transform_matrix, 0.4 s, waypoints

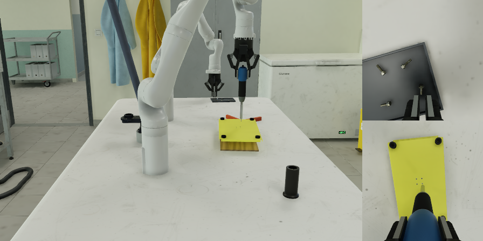R 409 -3 1057, 0 0 -100, 98 -18 0, 37. L 354 783 803, 0 0 -100, -98 22 0, 7. Camera 166 -1569 1303, -1 96 -28, 100 1 -1
right matrix: 0.177 0.984 -0.002 0.409 0.984 -0.177 -0.002 -0.003 -0.003 -0.002 -1.000 1.057; gripper: 0.037
left matrix: -0.218 -0.976 0.003 0.354 -0.976 0.218 -0.002 0.783 0.001 -0.003 -1.000 0.803; gripper: 0.007

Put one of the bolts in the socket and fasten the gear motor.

right matrix: 0.176 0.984 -0.002 0.407 0.984 -0.176 -0.002 -0.004 -0.002 -0.001 -1.000 1.043; gripper: 0.000
left gripper: 0.008
